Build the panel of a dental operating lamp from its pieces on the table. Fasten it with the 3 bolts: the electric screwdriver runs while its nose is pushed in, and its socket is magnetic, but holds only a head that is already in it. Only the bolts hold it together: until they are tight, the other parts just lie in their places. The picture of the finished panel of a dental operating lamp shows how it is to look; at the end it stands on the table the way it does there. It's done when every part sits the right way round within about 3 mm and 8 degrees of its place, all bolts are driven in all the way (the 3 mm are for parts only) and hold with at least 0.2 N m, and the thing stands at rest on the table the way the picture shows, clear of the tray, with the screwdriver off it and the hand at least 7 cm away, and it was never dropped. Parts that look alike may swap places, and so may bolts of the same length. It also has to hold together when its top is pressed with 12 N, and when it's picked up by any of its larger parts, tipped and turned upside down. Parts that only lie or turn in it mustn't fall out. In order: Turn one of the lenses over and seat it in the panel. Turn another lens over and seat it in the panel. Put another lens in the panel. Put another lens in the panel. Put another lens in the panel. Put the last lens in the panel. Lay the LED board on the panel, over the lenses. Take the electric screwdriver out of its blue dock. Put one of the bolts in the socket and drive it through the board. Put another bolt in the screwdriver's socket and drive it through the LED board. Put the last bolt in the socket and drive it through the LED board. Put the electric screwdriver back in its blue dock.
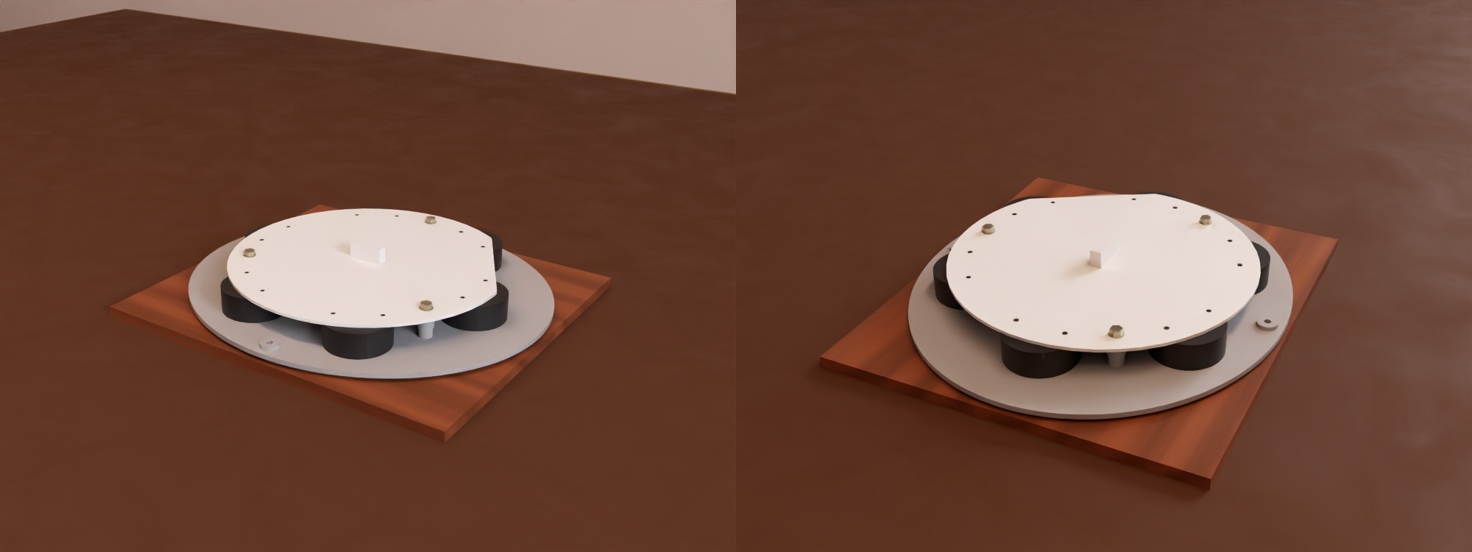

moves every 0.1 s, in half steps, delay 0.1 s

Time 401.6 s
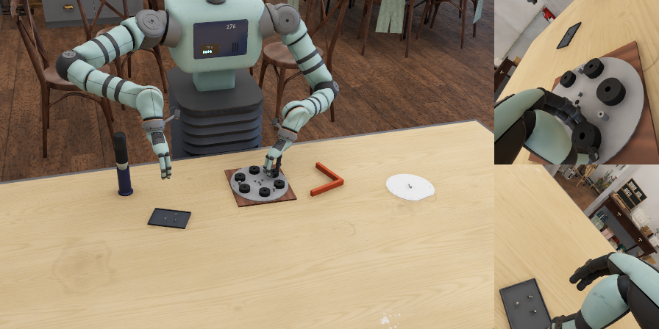C532 R444723596501600500528500404046t513510605i520569605m506569605e372666653 L527756648499600499559501581030t513484604i520441605m506441605e577719730

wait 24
Lt500495499i500502499m500502499
Lt500499500i500501500m500501500
Lt500501500i500499500m500499500
Lt500502500i500498500m500498500
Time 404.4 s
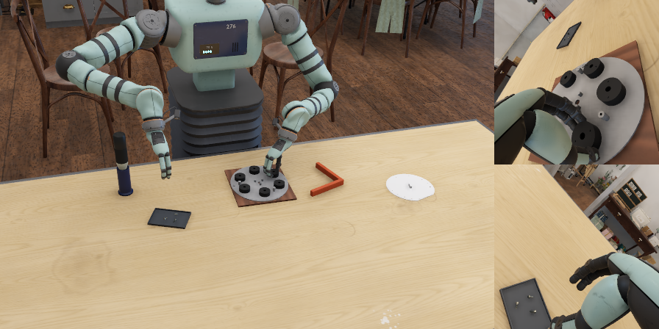C532 R444723596501600500528500404046t513510605i520569605m506569605e372666653 L527756648499600499559501581031t512485605i520441605m506440605e577719730

Lt500502500i500497500m500497500
Lt500503500i500497500m500497500
Lt500506500i500492500m500493500
Lt500504500
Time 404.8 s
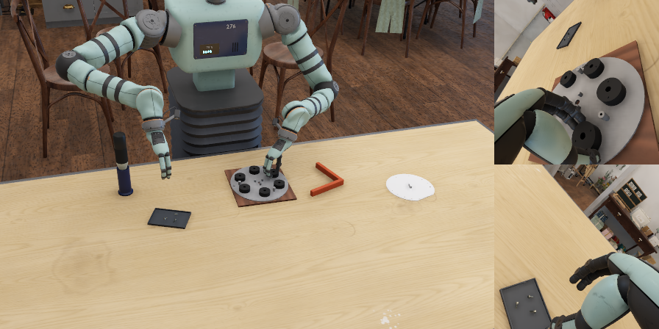C532 R444723596501600500528500404046t513510605i520569605m506569605e372666653 L527756648499600499559501581036t512487605i520438605m506438605e577719730

hold
hold
hold
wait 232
L499490503
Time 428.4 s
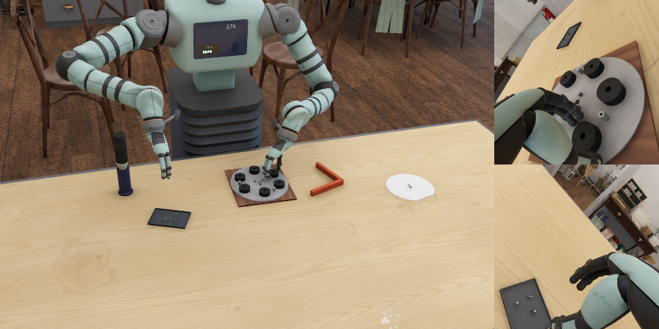C532 R444723596501600500528500404046t513510605i520569605m506569605e372666653 L527756648499600499559501581046t512490605i520431605m506432605e577719730

L499480503
L493468500500502500500
L482462497500504500500
L465462493500508500500
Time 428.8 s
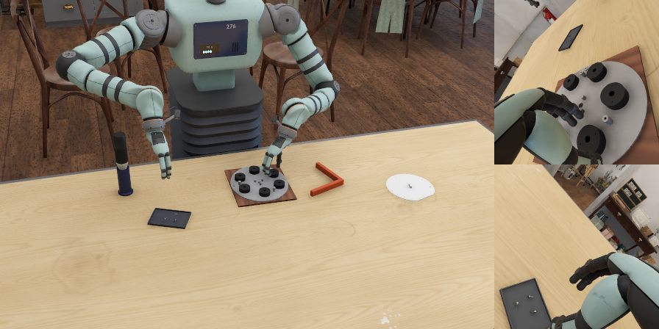C532 R444723596501600500528500404046t513510605i520569605m506569605e372666653 L526752648499600499560501580046t512490605i520431605m506432605e578718729

L448468488500512500500e476502458
L432478485500516500500
L422488485500518500500
L425498485498516501500
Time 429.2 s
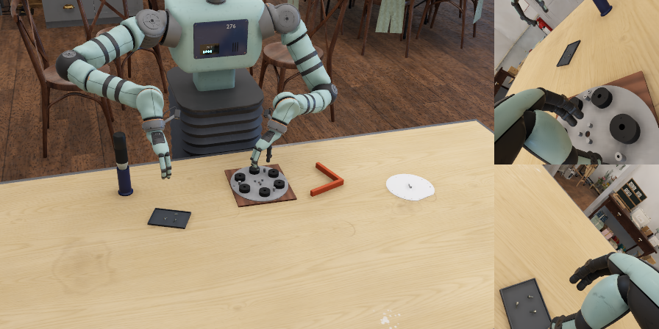C532 R444723596501600500528500404046t513510605i520569605m506569605e372666653 L515746646499600499566501575046t512490605i520431605m506432605e573718720

L433504487498514501500
L453504492498510501500
L472502496500508500500
L488500500500504500500
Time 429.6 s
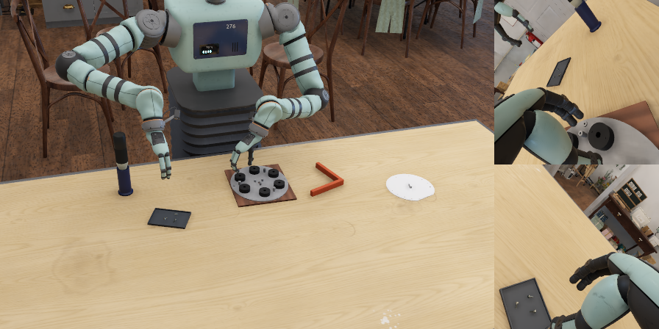C532 R444723596501600500528500404046t513510605i520569605m506569605e372666653 L501747642499600499574501567046t512490605i520431605m506432605e565719711

hold
hold
hold
hold
hold
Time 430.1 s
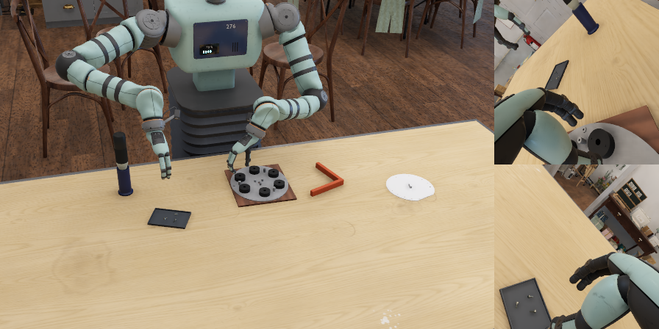C532 R444723596501600500528500404046t513510605i520569605m506569605e372666653 L499748642499600499575501566046t512490605i520431605m506432605e564719710

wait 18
L499498503
L499504503
L502510503
L502518503
L502524503
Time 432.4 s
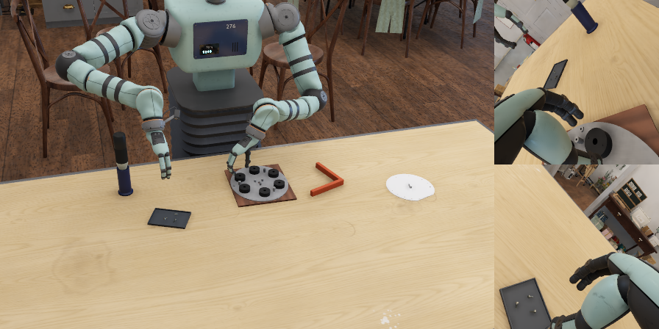C532 R444723596501600500528500404046t513510605i520569605m506569605e372666653 L499750642499600499575501566046t512490605i520431605m506432605e564719711

L501524502
L501522502
L501514502
L501508502
